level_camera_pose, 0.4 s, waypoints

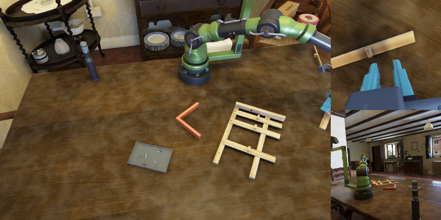R 620 687 614, 0 100 0, -72 0 -69, 26. Camera 1508, -3 74 67, 100 4 0
R655672404500600500428500431026

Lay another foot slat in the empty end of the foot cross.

R664678406501600500438500421026
